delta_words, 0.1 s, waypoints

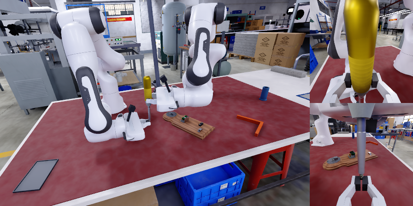R -61 423 648, 96 0 28, 28 0 -96, 3. L -44 295 652, -100 -4 -2, -2 0 100, 33. Camera 519, -2 44 90, 100 6 0

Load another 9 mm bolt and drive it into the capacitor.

R up 1 tipaway 0 open 3 L left 3 up 2 tipaway 0 close 33
